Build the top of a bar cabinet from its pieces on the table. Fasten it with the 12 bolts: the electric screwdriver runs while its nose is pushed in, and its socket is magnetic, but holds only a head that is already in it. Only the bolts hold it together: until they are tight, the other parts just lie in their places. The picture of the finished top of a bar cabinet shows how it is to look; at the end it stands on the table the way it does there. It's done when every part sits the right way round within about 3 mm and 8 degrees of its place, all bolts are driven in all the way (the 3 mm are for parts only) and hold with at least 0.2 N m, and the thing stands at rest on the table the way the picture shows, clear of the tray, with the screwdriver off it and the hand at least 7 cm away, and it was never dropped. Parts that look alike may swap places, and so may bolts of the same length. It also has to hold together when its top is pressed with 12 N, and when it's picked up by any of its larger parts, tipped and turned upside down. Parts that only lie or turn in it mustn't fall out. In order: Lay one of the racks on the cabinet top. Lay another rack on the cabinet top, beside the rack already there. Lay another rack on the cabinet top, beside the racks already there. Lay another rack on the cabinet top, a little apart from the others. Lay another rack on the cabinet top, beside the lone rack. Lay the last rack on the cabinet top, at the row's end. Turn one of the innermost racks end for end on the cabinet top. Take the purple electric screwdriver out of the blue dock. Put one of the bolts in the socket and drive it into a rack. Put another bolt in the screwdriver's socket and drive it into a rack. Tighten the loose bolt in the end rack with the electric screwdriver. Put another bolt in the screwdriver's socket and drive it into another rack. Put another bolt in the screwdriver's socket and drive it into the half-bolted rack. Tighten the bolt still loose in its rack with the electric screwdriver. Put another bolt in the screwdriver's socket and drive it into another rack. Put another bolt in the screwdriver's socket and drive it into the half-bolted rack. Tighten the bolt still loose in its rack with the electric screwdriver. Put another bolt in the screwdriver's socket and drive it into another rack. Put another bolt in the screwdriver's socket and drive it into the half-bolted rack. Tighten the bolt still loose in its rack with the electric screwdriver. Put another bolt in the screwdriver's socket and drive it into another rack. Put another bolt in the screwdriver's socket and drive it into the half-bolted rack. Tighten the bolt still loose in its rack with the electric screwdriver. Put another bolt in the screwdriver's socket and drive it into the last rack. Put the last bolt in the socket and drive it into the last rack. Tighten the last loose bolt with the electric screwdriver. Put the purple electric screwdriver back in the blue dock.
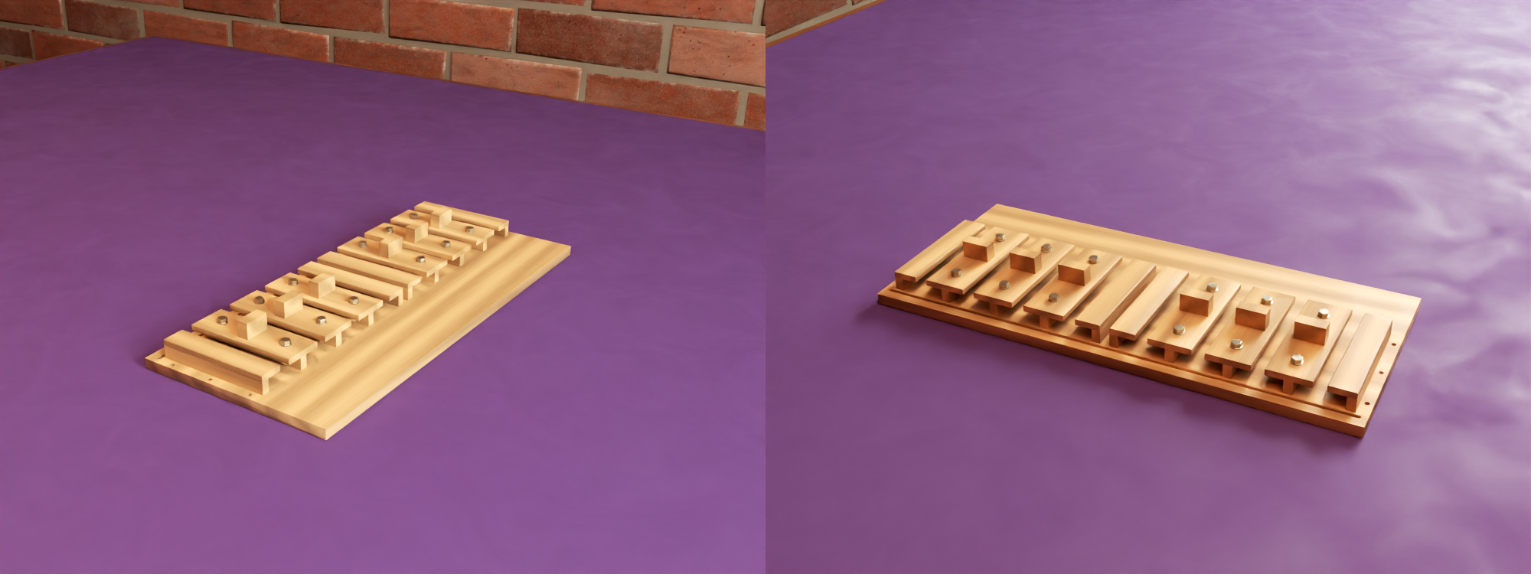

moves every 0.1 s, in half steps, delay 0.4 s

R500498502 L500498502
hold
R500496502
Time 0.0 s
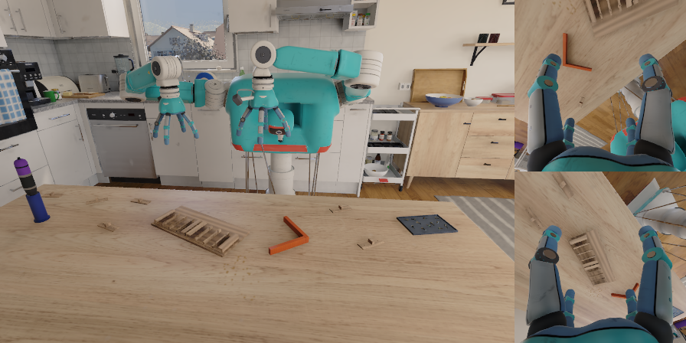C524 R429565479500600500599500487126t500427623i572500623m500572623r428500623e380531529 L503557451500600501401500513126t500573623i573500623m500427623r427500623e574515459

L500496502
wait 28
E504499
E522496
E553491
E588486
E615482
E630479
E629479
E611482
E579487
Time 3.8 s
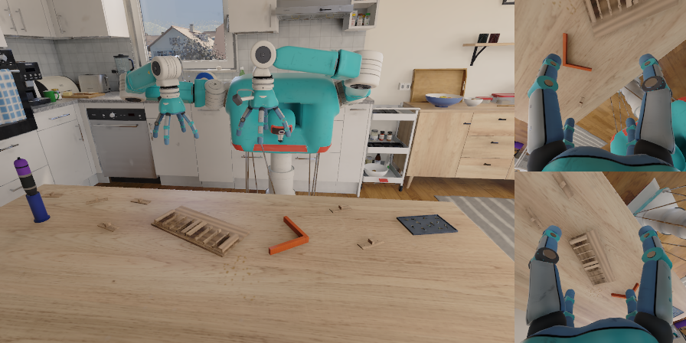C524 R429565479500600500599500487126t500427623i572500623m500572623r428500623e380531529 L503557451500600501401500513126t500573623i573500623m500427623r427500623e574515459

hold
hold
hold
hold
hold
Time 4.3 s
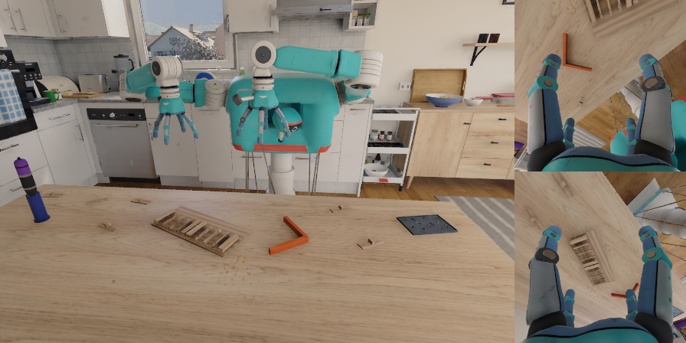C524 R429565479500600500599500487126t500427623i572500623m500572623r428500623e380531529 L503557451500600501401500513126t500573623i573500623m500427623r427500623e574515459

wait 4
E489500
E468500
E439500
E409500
E381500
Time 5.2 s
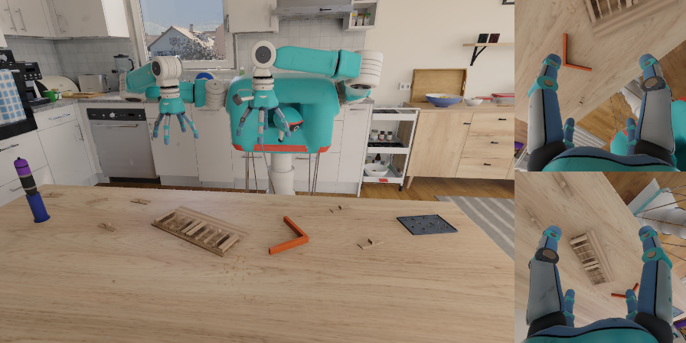C524 R429565479500600500599500487126t500427623i572500623m500572623r428500623e380531529 L503557451500600501401500513126t500573623i573500623m500427623r427500623e574515459

E359500
E343500
E334500
E333500
E340500
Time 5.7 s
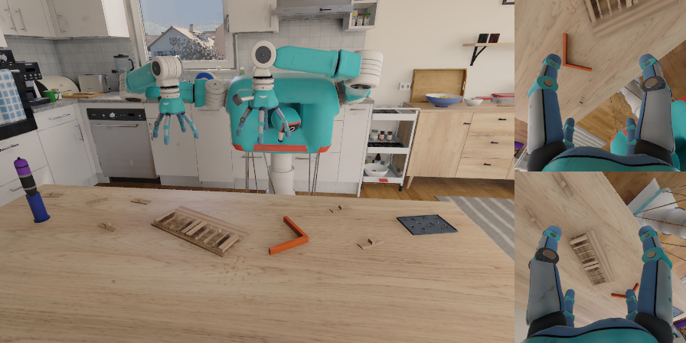C524 R429565479500600500599500487126t500427623i572500623m500572623r428500623e380531529 L503557451500600501401500513126t500573623i573500623m500427623r427500623e574515459

E354500
E374500
E401500
E432500
hold
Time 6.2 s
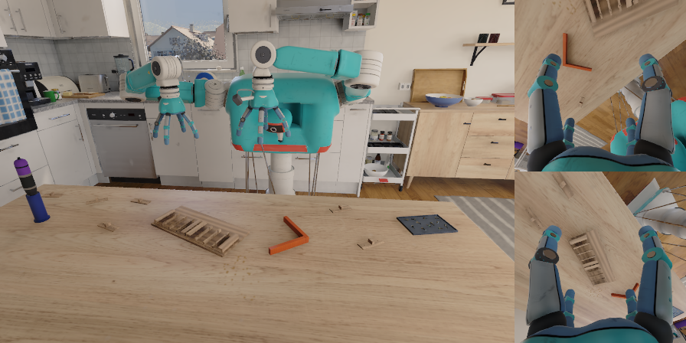C524 R429565479500600500599500487126t500427623i572500623m500572623r428500623e380531529 L503557451500600501401500513126t500573623i573500623m500427623r427500623e574515459

hold
hold
hold
hold
hold
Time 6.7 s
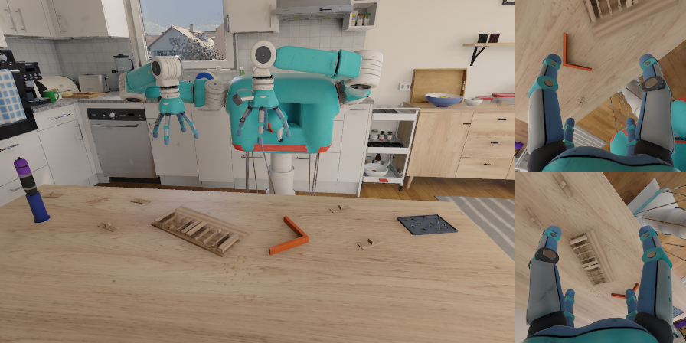C524 R429565479500600500599500487126t500427623i572500623m500572623r428500623e380531529 L503557451500600501401500513126t500573623i573500623m500427623r427500623e574515459

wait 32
R503496499 L503496502 B500500507
R511496490500496500500 L513496498500496500500 B500500519
R522496476500492500500 L528496496500492500500 B500500535
R533498466500488500500 L544498494500488500500 B500501549
R539498463500488500500 L549498494500488500500 B500502560
R539498466500490500500 L547498496500488500500 B500504568
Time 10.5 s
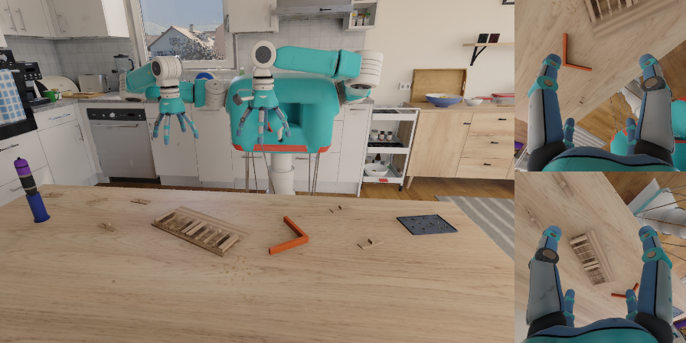C524 R430565479500600500599500487126t500427623i572500623m500572623r428500623e380532528 L503557450500600500401500513126t500573623i573500623m500427623r427500623e574515459

R536496477499492502500 L539496503500492500500 B500506572
R529496488499494502500 L527496505500494500500 B500509571
R518498498 L517496506 B500511568
R507498505 L508496503500500500500 B500514563
R498496510499502498500 L500496503500504500500 B501516556
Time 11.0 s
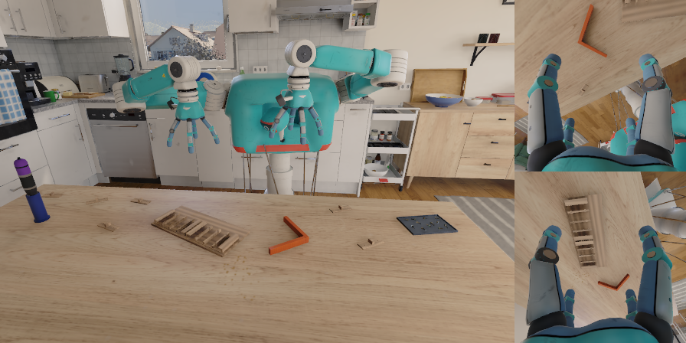C524 R452565455500600500599499515126t500427623i572500623m500572623r428500623e392536489 L531557448500600500401500485126t500573623i573500623m500427623r427500623e599515470

R491496512499506498500 L492498499500506500500 B502519545
R481498515500508500500 L484498494500508500500 B503520533
R470498520500510500500 L475498490500510500500 B503522517
R458496524502512499500 L463496490500512500500
R458494523500512500500 L462494495499512498500
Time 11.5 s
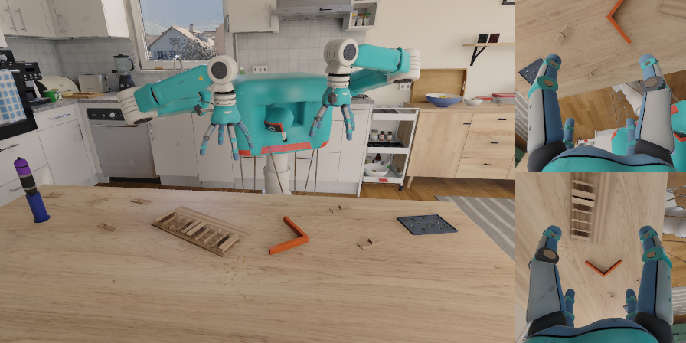C524 R478565441500600500592500540126t500427623i572500623m500572623r428500623e412536456 L556557454499600500408499460126t500573623i573500623m500427623r427500623e617515491

R471496518500508500500 L475496497499508498500
R488498507 L490498495500504500500
R495498503
L497496502
hold
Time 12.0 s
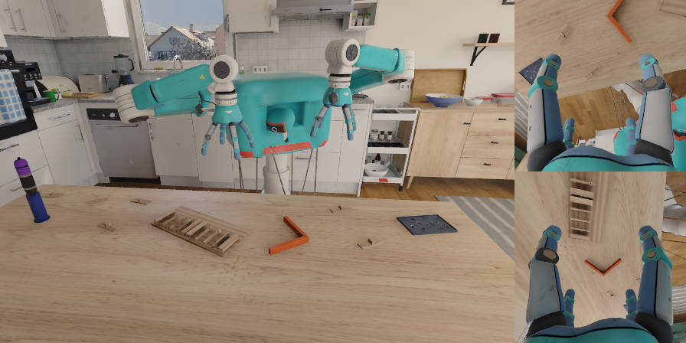C524 R477565443500600500593500537126t500427623i572500623m500572623r428500623e409534455 L555557453500600500407500463126t500573623i573500623m500427623r427500623e614515494

hold
hold
hold
B500500500
hold
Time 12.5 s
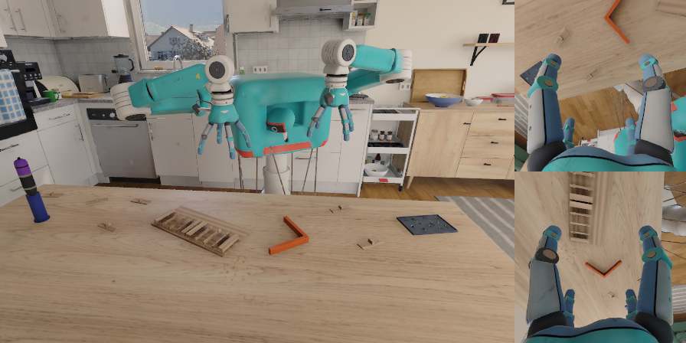C524 R475565444500600500593500536126t500427623i572500623m500572623r428500623e407533457 L553557453500600500406500465126t500573623i573500623m500427623r427500623e612515493

hold
R498498501 L498498501
R498500501
L498498501
L498496504
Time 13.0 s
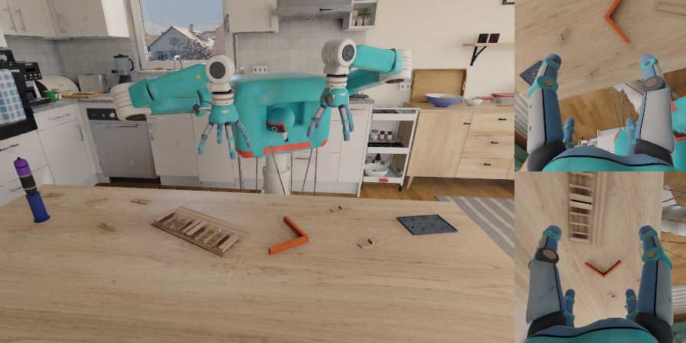C524 R475565444500600500593500536126t500427623i572500623m500572623r428500623e407533457 L553557453500600500407500464126t500573623i573500623m500427623r427500623e612515494

hold
hold
hold
hold
R500496500 L501496502
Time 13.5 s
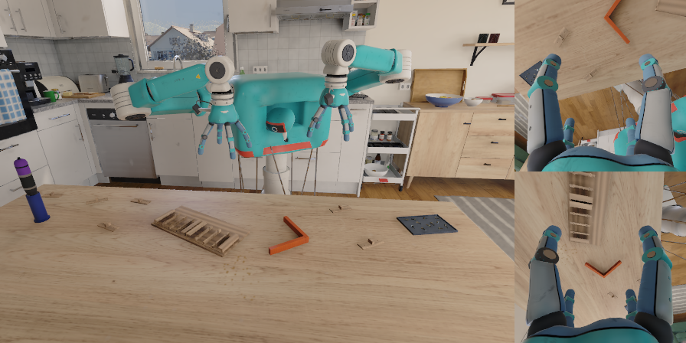C524 R475565444500600500593500536126t500427623i572500623m500572623r428500623e407533457 L553557453500600500407500464126t500573623i573500623m500427623r427500623e612515494

hold
hold
hold
hold
hold
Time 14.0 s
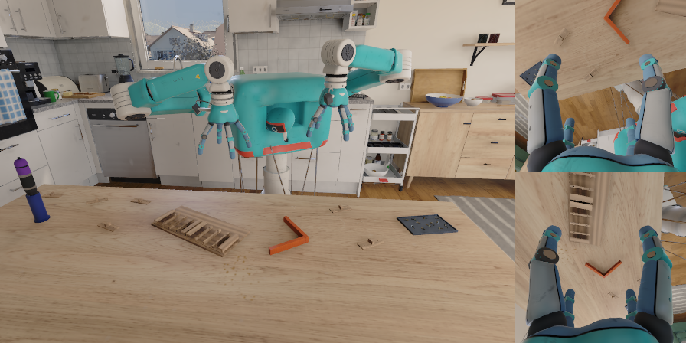C524 R475565444500600500593500536126t500427623i572500623m500572623r428500623e407533457 L553557453500600500406500465126t500573623i573500623m500427623r427500623e612515493

hold
hold
hold
hold
hold
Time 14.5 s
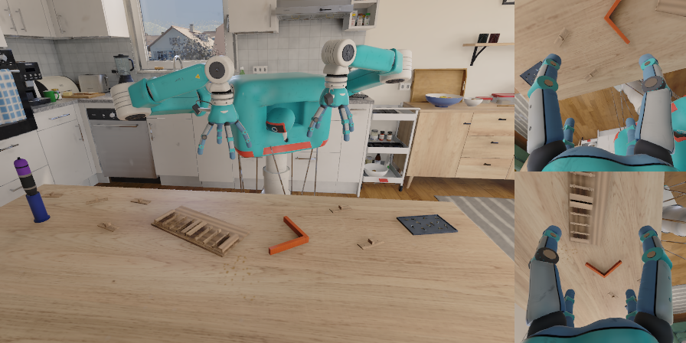C524 R475565443500600500593500536126t500427623i572500623m500572623r428500623e407533457 L553557453500600500406500465126t500573623i573500623m500427623r427500623e612515493

hold
hold
hold
hold
hold
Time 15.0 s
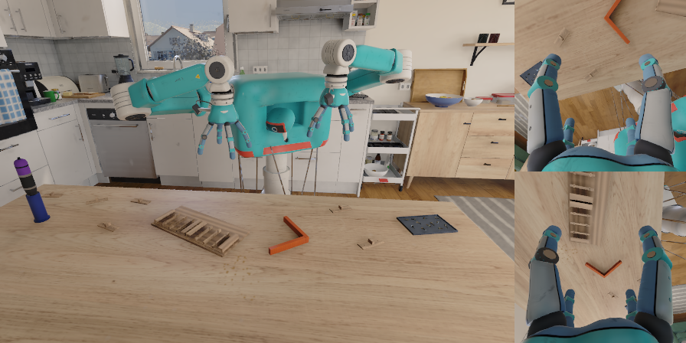C524 R475565443500600500593500536126t500427623i572500623m500572623r428500623e407533457 L553557453500600500406500465126t500573623i573500623m500427623r427500623e612515493

hold
hold
Ri504500498r496500498
Ri512500494r488500494
Ri512500494r488500494
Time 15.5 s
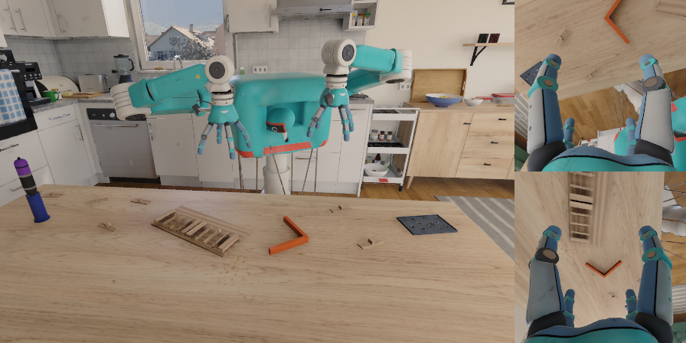C524 R475565443500600500593500536126t500427623i572500623m500572623r428500623e407533457 L553557453500600500406500465126t500573623i573500623m500427623r427500623e612515493

Ri519500488r481500488
Ri516500489r484500489
Ri511500492r489500492
Ri506500495r494500495
hold
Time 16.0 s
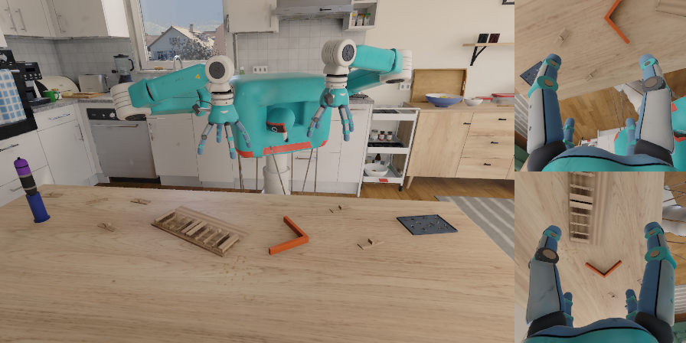C524 R475565443500600500593500536126t500427623i581500619m500572623r419500619e407533457 L553557453500600500406500465126t500573623i573500623m500427623r427500623e612515493

hold
hold
hold
hold
hold
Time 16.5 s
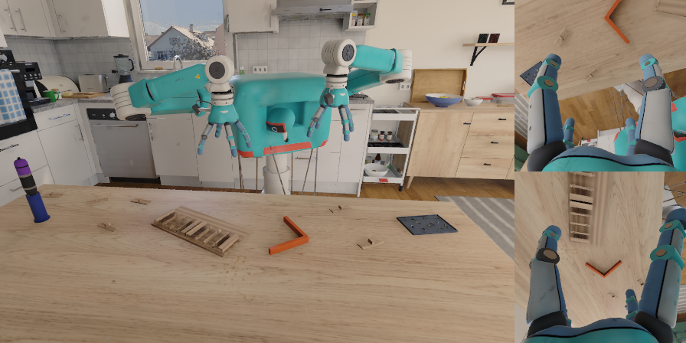C524 R475565443500600500593500536126t500427623i596500609m500572623r404500609e407533457 L553557453500600500406500465126t500573623i573500623m500427623r427500623e612515493

hold
hold
hold
hold
L508502505
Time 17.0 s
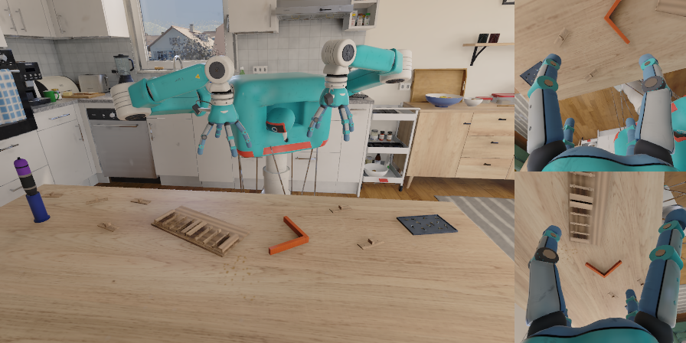C524 R475565443500600500593500536126t500427623i595500609m500572623r404500609e407533457 L553557453500600500406500465126t500573623i573500623m500427623r427500623e612515493

L521512508
L545528512
L566542516
L581550518
L587552520
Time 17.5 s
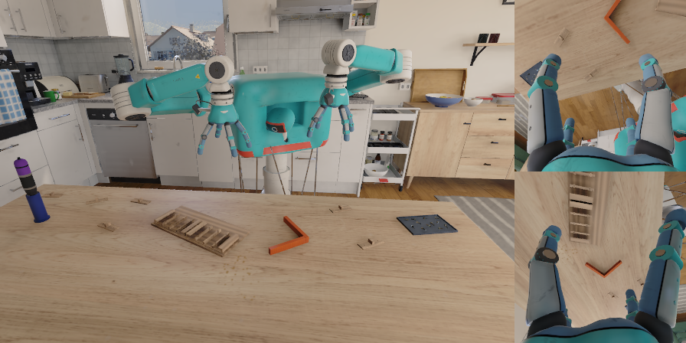C524 R475565443500600500593500536126t500427623i595500609m500572623r404500609e407533457 L554557453500600500406500465126t500573623i573500623m500427623r427500623e613515493

L588552522
L588552522
L588552522
L585552521
L586554523
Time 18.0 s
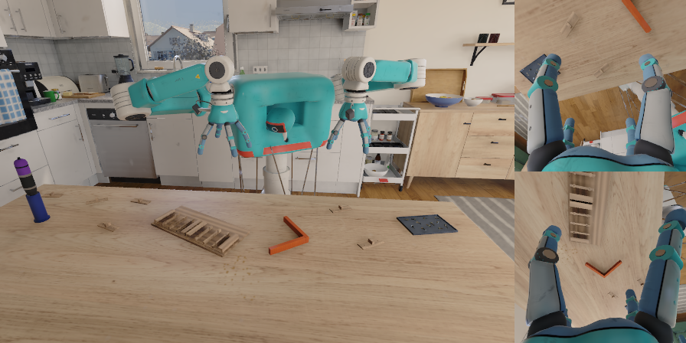C524 R475565443500600500593500536126t500427623i595500609m500572623r404500609e407533457 L572569457500600500406500465126t500573623i573500623m500427623r427500623e630523500

L588554522
L588552522
L585550521
L567540518
L542524512
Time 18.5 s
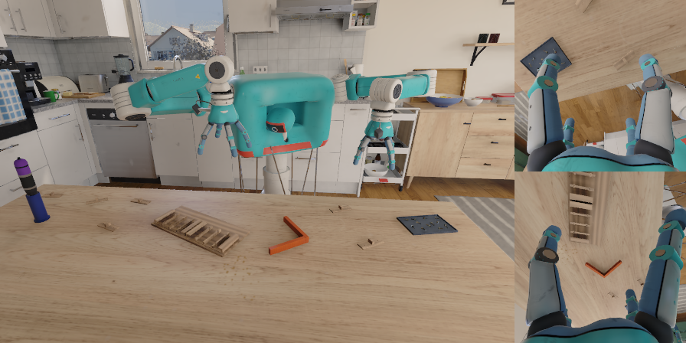C524 R475565443500600500593500536126t500427623i595500609m500572623r404500609e407533457 L595585462499600500407499465126t500573623i573500623m500427623r427500623e647531513

L520510506
L507502503
L501498502
hold
hold
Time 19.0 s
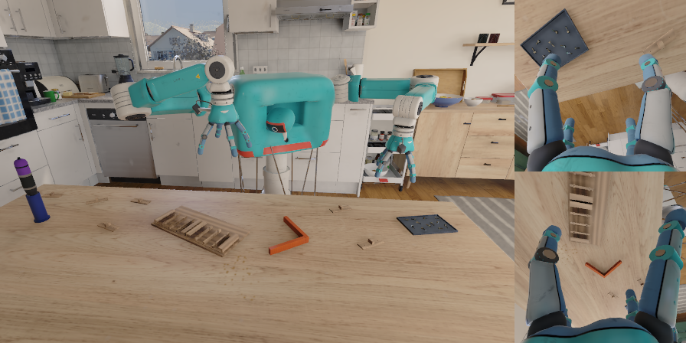C524 R475565443500600500593500536126t500427623i595500609m500572623r404500609e407533457 L615597466499600500406500465126t500573623i573500623m500427623r427500623e656537525

R501498502t500503500i501500499m500497500r499500499
R509502504t500512500m500489500e507496496
R521508508t500512500m500488500e513492490 Le499494498
R542518512t500511500m500489500
R561528517500502500500t500507499m500490499
R574538521t500506500m500489500e562510455
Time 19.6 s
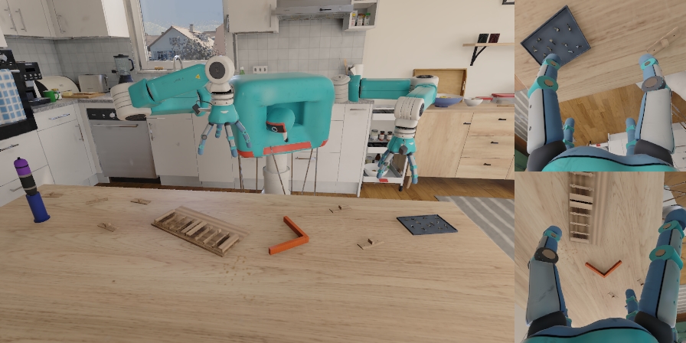C524 R475566443500600500593500536126t500429623i595500609m500571623r405500609e407533457 L616598467500600500406500465126t500573623i573500623m500427623r427500623e657537526

R579538522t500505500m500489500 Le500500500
R578538525499502498500t500505500m500488500e574518460
R578542525t500506500m500489500
R579538522499502498500t500508500m500489500
R579540522t500508500m500488500
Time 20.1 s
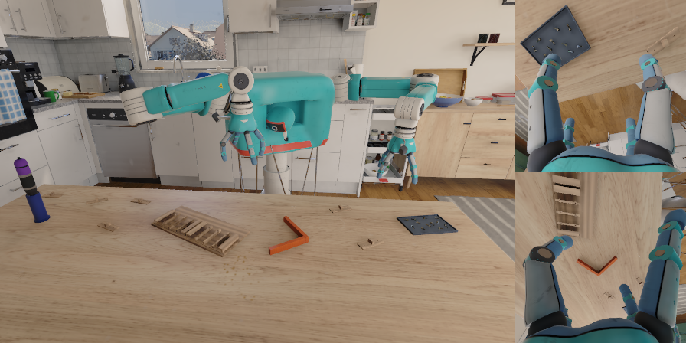C524 R490573447500600500594500535096t500444623i595500610m500553623r405500610e418535449 L616597466500600500407500464126t500573623i573500623m500427623r427500623e657536526

R577542523500502500500t500508500m500488500
R576540522500502500500t500507500m500488500
R578538521t500511500m500487500
R579538522499502498500t500512500m500487500
R577538523t500512500m500489500
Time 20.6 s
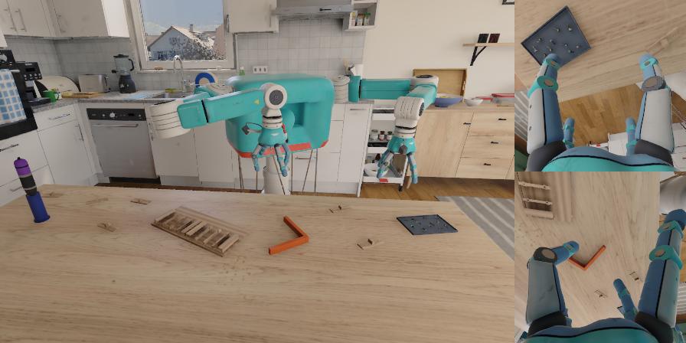C524 R511585453500600500594500533070t500454623i595500610m500537623r405500610e439542440 L616597467500600500406500465126t500573623i573500623m500427623r427500623e657537526

R579540522500502500500t500513500m500494500
R578540521500502500500t500513500m500496500
R578540521499502498500t500505499m500494498r499500499
R579540522499502498500t500511495i499500500m500481491r501500500
R579538522t500518489i497500503m500471481r503500503
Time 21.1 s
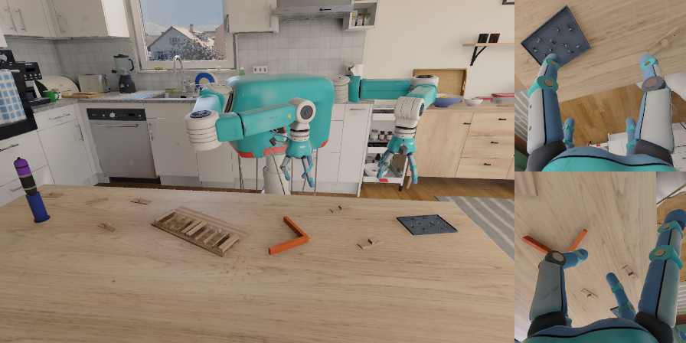C524 R533597459500600500595500532038t500470623i595500610m500521624r405500610e462550438 L616598467500600500407500465126t500573623i573500623m500427623r427500623e657537526

R579538522499502498500t500519490i494500505m500474482r505500504
R579538522t500510495i494500504m500487491r506500504
R577538523500502500500t500492507i503500497m500519511r496500497
R575538523r493500494
R552536516t500493505i508500494m500518509
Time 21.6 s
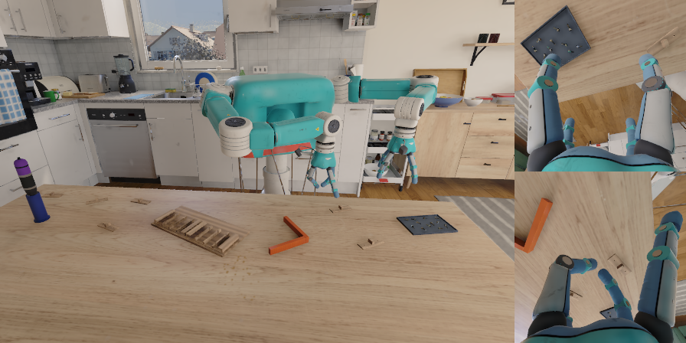C524 R554609464500600500595500530000t500489617i592500612m500500614r408500612e483557443 L616598467500600500406500465126t500573623i573500623m500427623r427500623e657537526

R527530509r497500497
R509516504r498500498
hold
Rr497500497
hold
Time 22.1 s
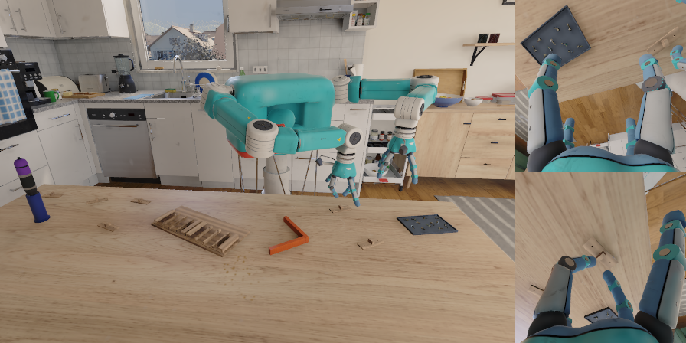C524 R572620469499600500596501529019t500483623i595500610m500515623r405500610e501561453 L616598467500600500407500465126t500573623i573500623m500427623r427500623e657537526

R498498501
Rr498500498
hold
hold
hold
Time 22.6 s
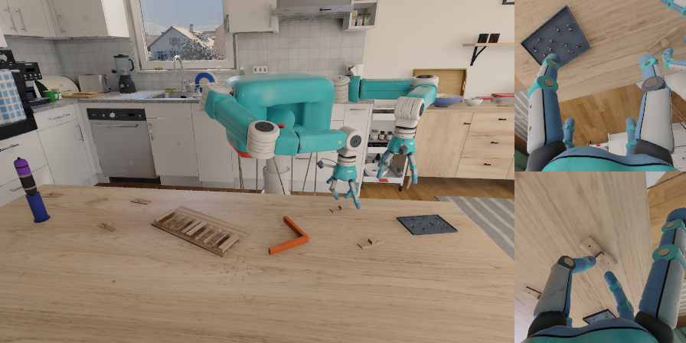C524 R573621469500600500596500529022t500483623i596500608m500518623r406500610e502563454 L616598467500600500406500465126t500573623i573500623m500427623r427500623e657537526

Rr498500498
hold
hold
Rr498500498
hold
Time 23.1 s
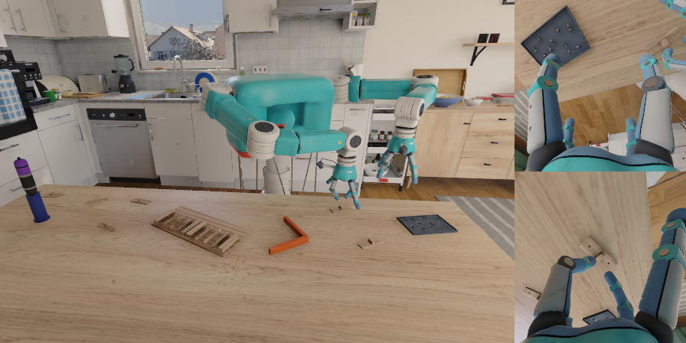C524 R573622469500600500596500529022t500483623i596500608m500518623r406500611e502563454 L616598467500600500407500465126t500573623i573500623m500427623r427500623e657537526

hold
Rr498500498
hold
Rr496500496
hold
